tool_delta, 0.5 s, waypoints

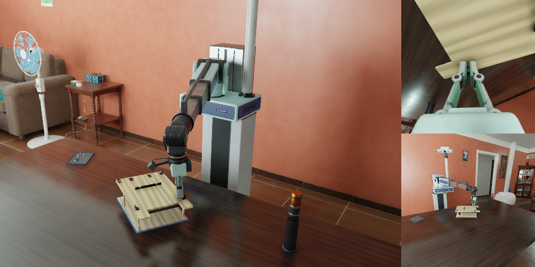R -60 690 1235, 5 100 2, -15 -1 99, 6. Base. Camera 792, 1 35 94, 100 -3 0

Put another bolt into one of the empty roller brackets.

R499501504502502500494 B500500500
